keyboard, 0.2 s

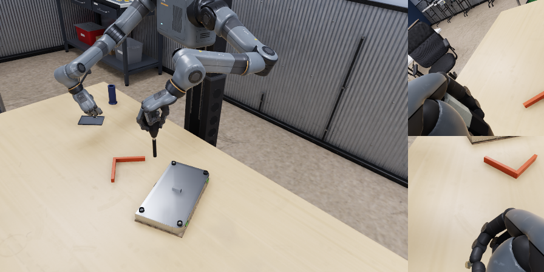R -435 763 1232, 23 82 53, 52 36 -78, 0, tips 16 39 107, 24 51 109, 6 44 68, -13 41 60. L -114 543 818, -1 100 1, 96 1 27, 23, tips 17 -29 123, 25 -67 124, 6 -70 124, -14 -43 57. Base. Camera 848, 5 57 82, 100 -9 0

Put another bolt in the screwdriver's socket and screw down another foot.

R> d8 r1 s3 i4 e6 l2 L> a21 w24 e4 x15
